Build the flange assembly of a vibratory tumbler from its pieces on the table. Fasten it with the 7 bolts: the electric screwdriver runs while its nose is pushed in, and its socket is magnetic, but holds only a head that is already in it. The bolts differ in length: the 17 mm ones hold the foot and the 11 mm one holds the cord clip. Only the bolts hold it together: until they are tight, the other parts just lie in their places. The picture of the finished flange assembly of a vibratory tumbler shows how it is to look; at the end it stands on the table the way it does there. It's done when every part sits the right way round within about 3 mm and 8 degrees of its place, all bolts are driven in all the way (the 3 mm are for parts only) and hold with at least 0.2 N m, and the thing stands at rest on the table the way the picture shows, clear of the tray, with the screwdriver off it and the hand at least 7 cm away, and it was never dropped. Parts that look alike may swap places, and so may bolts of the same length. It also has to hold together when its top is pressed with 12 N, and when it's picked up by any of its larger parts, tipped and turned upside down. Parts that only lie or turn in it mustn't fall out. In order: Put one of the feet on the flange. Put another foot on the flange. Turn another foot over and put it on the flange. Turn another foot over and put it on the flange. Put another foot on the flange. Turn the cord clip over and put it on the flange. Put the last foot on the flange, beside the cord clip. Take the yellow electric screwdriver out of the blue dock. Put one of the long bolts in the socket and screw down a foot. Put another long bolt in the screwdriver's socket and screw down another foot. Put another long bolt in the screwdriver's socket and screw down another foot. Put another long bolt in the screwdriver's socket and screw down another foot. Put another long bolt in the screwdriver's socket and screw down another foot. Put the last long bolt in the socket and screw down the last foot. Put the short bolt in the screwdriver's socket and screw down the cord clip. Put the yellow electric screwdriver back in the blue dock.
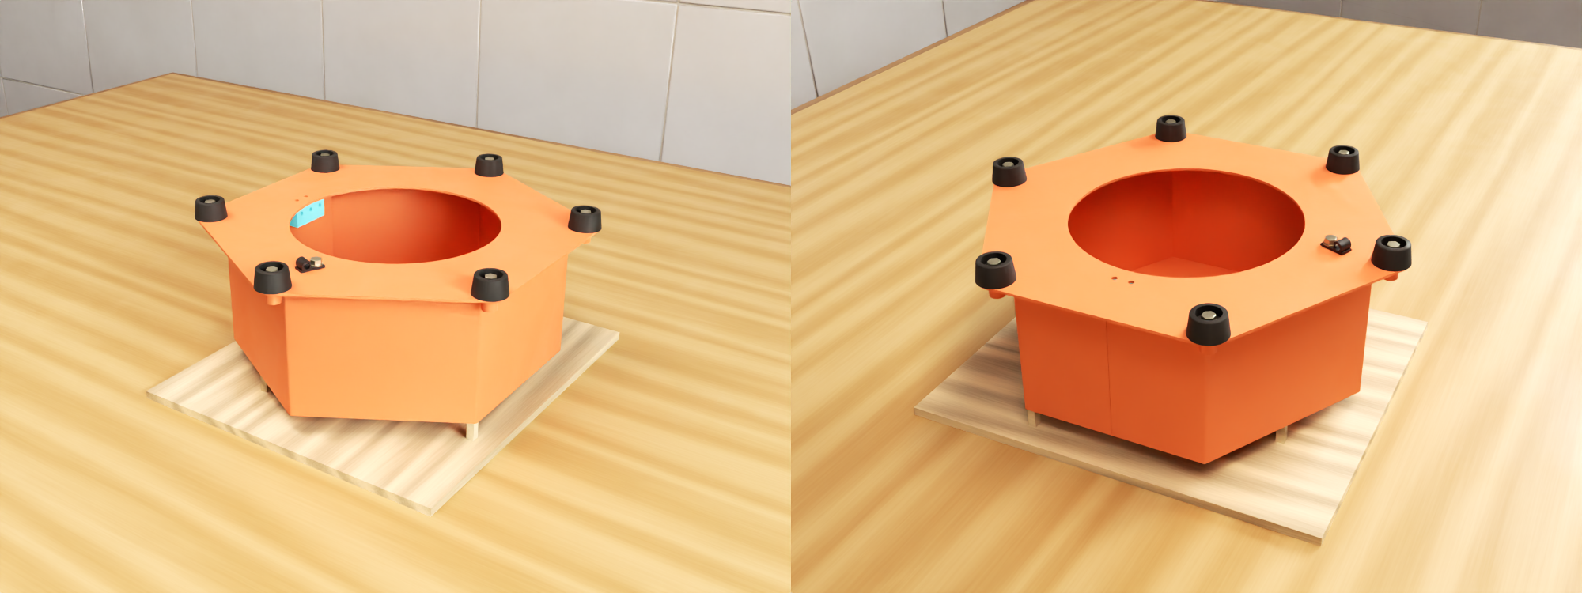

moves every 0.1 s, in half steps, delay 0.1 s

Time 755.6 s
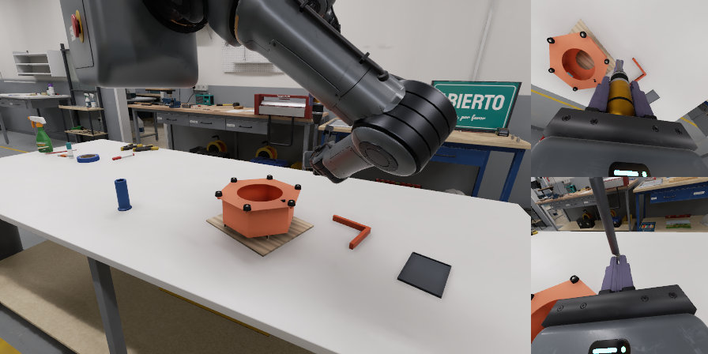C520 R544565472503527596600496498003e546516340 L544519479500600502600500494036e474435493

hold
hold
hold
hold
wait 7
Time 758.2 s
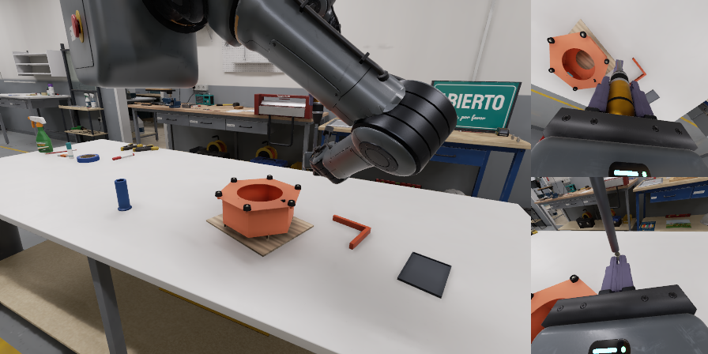C520 R544565472503527596600496498003e546516340 L544519479500600502600500494036e474435493

hold
hold
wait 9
L500500500
L501502502
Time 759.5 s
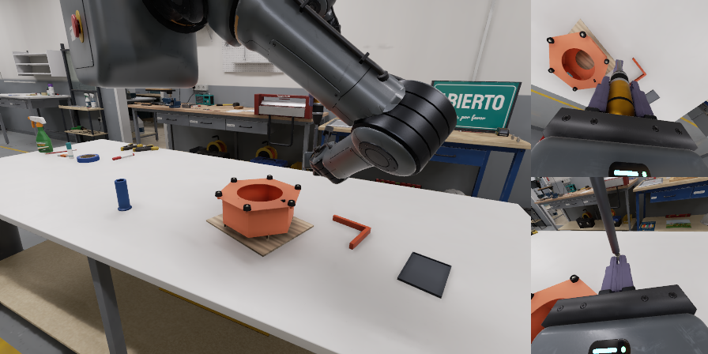C520 R544565472503527596600496498003e546516340 L544520479500600502600500494036e474436493

L503502500
L502502499
L502502499500510500500
L500500500500524500500
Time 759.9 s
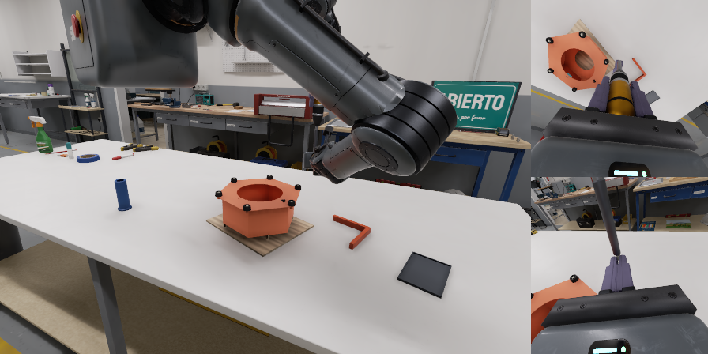C520 R544565472503527596600496498003e546516340 L545521479500600502600500493036e474436493

L500498500500536500500
L500498500500544500500
L502500499498548501500
L502500499498550501500
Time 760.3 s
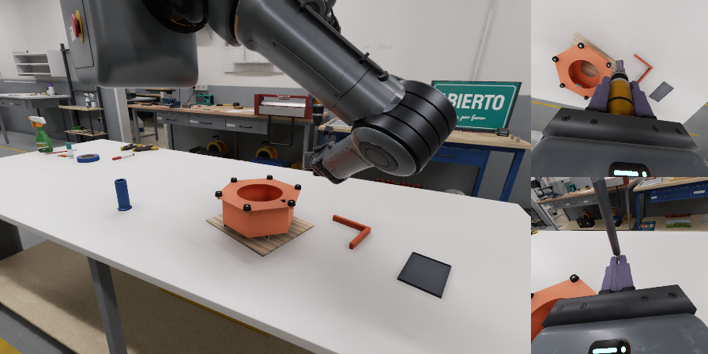C520 R544566472503527596600497498003e546516340 L545521479501600502593500464036e474435492

R501498502500500500500 L502498499500548500500e497484490
L500498500500542500500
R501498502 L500500500500524500500
L500502500500502500500
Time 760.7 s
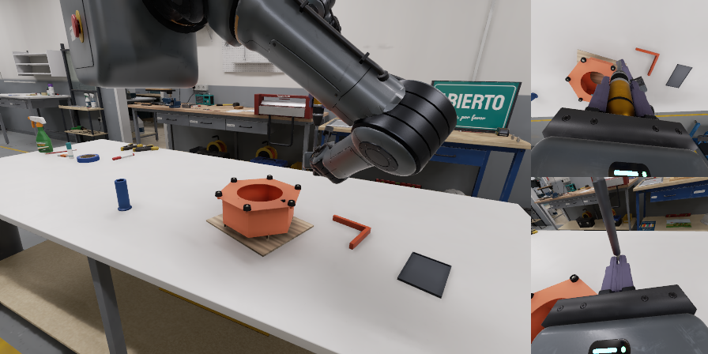C520 R544565472503527596600497498003e546516340 L546521479501600502577500436036e474432490

L500502500498492501500
hold
hold
hold
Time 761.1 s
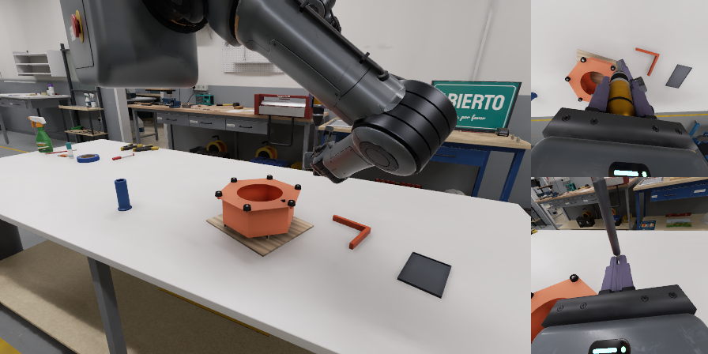C520 R544566472503528596600497498003e546516340 L546521479501600502578500438036e474432490

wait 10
L500500500498502501500
L500500500498506501500
L500500500500514500500
L499500498500530500500
L500500500498542501500
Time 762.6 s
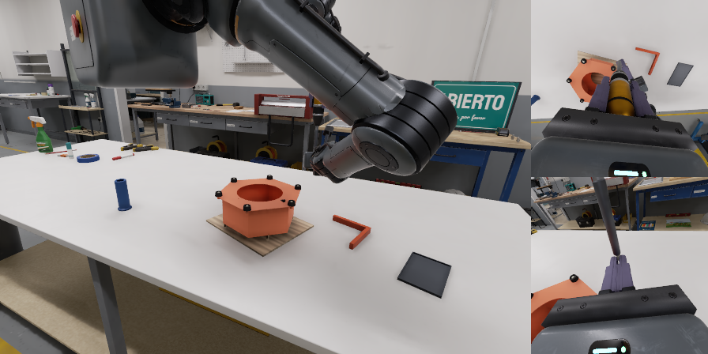C520 R544565472503528596600496498003e546516340 L547521479501600502575500434036e474432490

L500500500498548501500
L502500499500550500500
L500500497500548500500
L499498498498542501500
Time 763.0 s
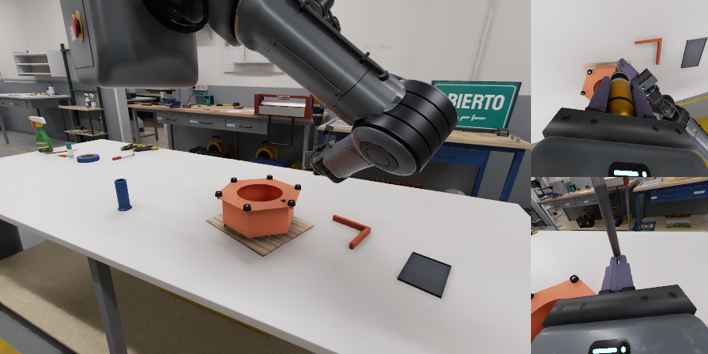C520 R544565472503527596600496498003e547516340 L547521479502600502551500414036e473429488

L500498500498520501500e501504502
L500498500498498501500
L500498500498492501500
hold
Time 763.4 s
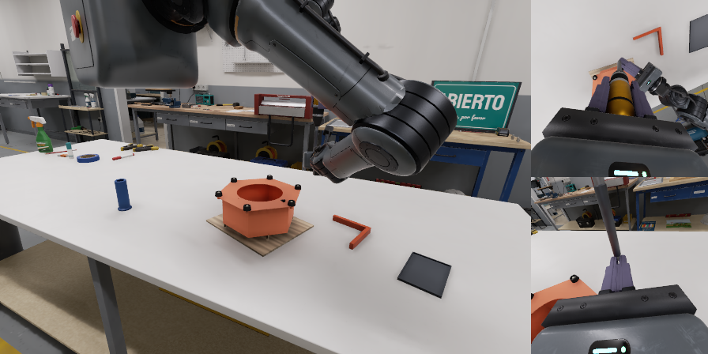C520 R544565472503527596600497498003e546516340 L548521479502600501532501405036e473429488

hold
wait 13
R500500500500500500514 L500500500
R500500500500500500507
hold
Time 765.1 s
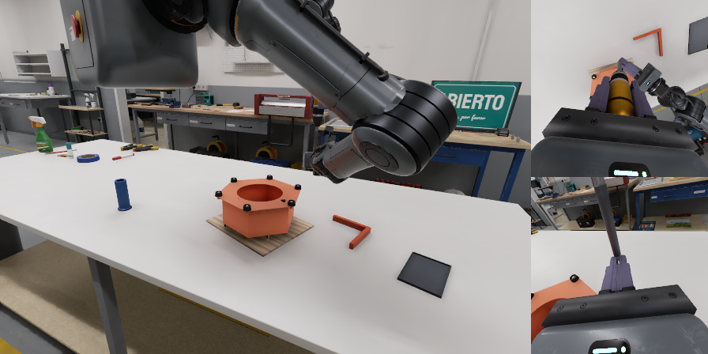C520 R544565472503527596600497498003e546516340 L548521479502600501533500406036e473430488

R501500502
hold
hold
hold
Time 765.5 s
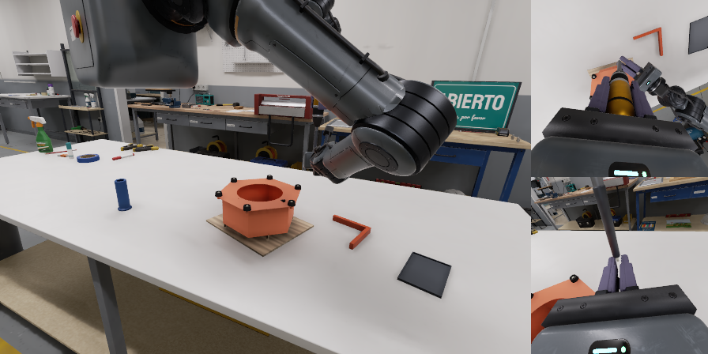C520 R544565472503527596600497498009e546516340 L548521479501600501533500406036e473430488

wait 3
L498492501
L498480501
L501474502
L501474502
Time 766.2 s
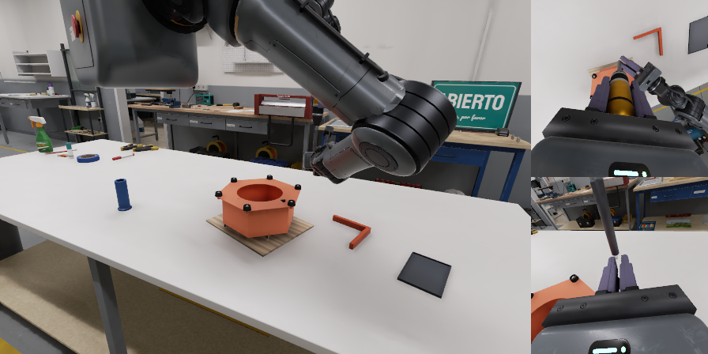C520 R544565472503527596600497498009e546516340 L548520479501600501533500406036e473429488

L500482500
L501490502
hold
hold
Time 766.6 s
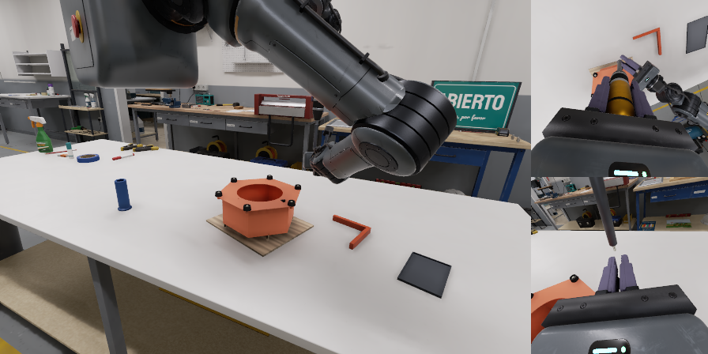C520 R544565472503527596600497498009e546516340 L548516479501600501533500406036e472427487

hold
hold
hold
hold
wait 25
